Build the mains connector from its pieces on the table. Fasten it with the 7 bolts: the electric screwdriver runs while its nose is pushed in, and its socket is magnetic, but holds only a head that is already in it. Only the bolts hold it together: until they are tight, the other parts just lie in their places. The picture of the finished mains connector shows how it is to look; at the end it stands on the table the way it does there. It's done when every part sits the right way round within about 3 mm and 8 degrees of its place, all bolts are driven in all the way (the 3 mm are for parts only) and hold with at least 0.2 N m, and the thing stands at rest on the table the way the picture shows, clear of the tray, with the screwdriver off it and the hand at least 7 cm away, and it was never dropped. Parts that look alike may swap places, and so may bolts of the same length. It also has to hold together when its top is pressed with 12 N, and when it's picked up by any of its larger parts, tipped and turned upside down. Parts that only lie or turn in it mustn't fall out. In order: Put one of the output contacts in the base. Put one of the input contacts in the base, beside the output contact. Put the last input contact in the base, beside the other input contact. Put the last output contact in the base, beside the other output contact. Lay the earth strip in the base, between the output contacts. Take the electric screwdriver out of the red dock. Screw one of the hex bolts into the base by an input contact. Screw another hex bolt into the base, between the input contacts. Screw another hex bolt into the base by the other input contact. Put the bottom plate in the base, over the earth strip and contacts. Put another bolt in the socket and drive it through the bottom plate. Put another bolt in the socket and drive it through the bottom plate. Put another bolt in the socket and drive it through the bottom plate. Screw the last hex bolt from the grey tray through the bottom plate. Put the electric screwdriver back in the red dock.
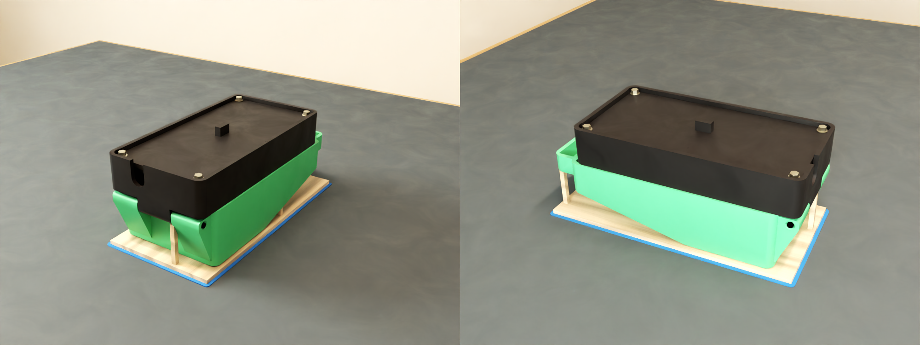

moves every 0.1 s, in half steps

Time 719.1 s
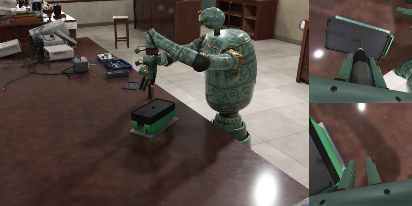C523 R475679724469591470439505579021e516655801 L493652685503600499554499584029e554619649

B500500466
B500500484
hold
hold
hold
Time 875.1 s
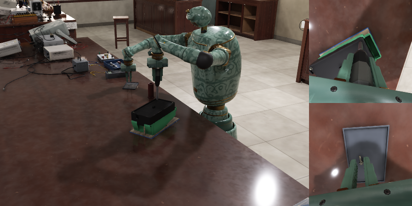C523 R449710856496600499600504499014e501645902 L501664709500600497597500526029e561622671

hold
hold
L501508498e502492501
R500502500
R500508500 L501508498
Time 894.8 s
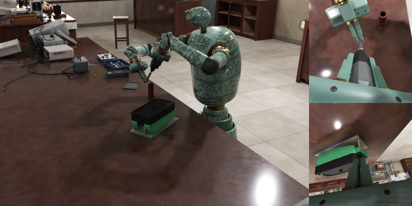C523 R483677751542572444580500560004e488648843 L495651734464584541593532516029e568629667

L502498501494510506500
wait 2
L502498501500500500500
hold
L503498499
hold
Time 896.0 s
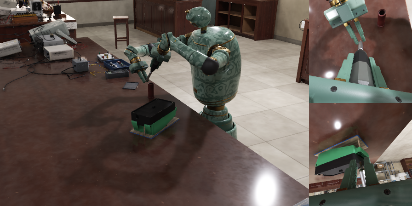C523 R483677751542572444580500560016e488648843 L495651734464584541593533514029e568629667

hold
R501496503 L503496499
R498494503 L504492498
R492486514 L507486488498500499500
R487480527 L509480473497500498500
R486484549 L506480448494500494500
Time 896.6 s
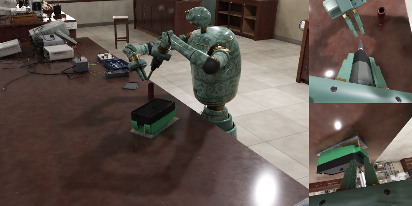C523 R480674755542572444580500560016e487647845 L496648730465585540594532514029e569628666

R488494569 L500486424490500490500
R493510586 L496496406486500488500e515486497
R497522597 L492502397484498488500
R499530603 L493504392482498487500
R497534602 L491508391481498485500
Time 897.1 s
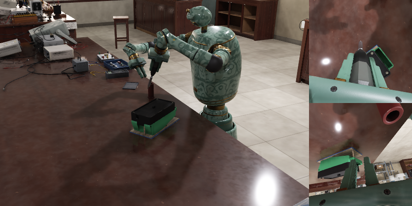C523 R478679780542572444580500560016e488650867 L495648703476593528597522511029e572625666

R497534602 L489506390481498485500
R500534601 L493504392481500485500
R502532602 L493502392480500486500
R499532603 L492504389480498486500
R499532598 L492504389482498487500
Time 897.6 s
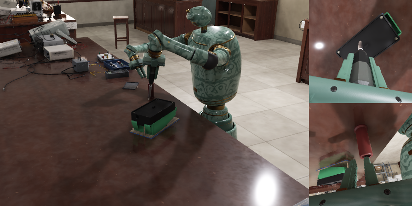C523 R477688807542572444580500560016e496654890 L493650673489599512599510509029e567622668

R500530592 L493504392482498487500
R501524572 L492504397482498487500
R500516548 L493506404482500487500
R501508526 L494510425485500489500
R501502510 L497510452490500494500
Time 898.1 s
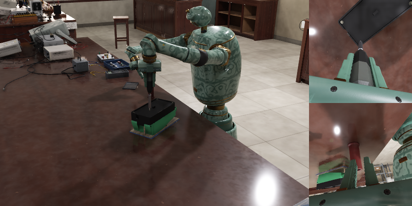C523 R477693821542572444580500560016e503654901 L491652649500600499600500509029e555620675

L499504477
hold
L502498501498498499500
L502498501
hold
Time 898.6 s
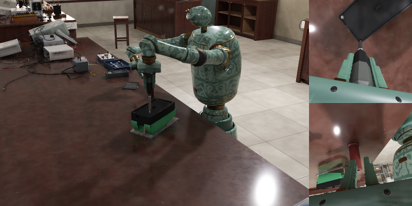C523 R477693821542572444580500560016e503654901 L491653647501600497600499509029e553620676

hold
hold
hold
hold
hold
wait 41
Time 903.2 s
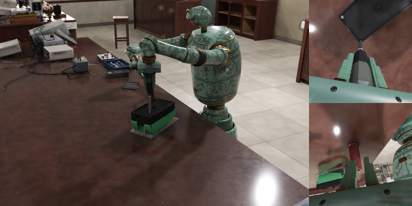C523 R477693821542572444580500560016e503654901 L491653647501600497600499509029e553620676

L502502504497500501500
L505512507493500505500
L509520512489500507500
L512524516488500509500
L512522516491502508500
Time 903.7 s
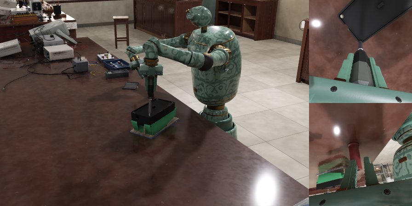C523 R477693821542572444580500560016e503654901 L492658650495599488599506509029e561624670

L507514511495502504500
L504506505
L502500504
L500498500503500499500
L496496491508500493500
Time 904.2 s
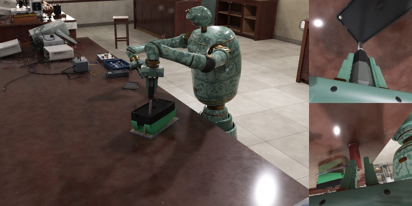C523 R477693821542572444580500560016e503654901 L493660650494599488599507508029e564626669

L492496486514500492500
L490498485514500492500
L494498487510500494500
hold
hold
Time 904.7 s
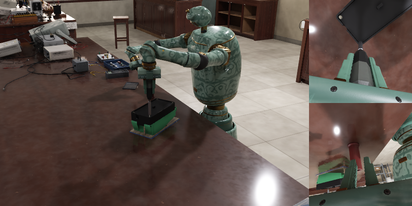C523 R477693821542572444580500560016e503654901 L491660647501600498600500508029e555624673

hold
hold
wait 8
L502500501
L502506501
L502510501
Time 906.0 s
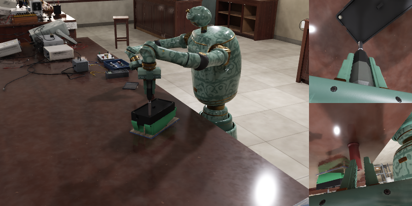C523 R477693821542572444580500560016e503654901 L491661647501600497600500508029e555625673

L502510501
L502508501
L502510501
L500512500
hold
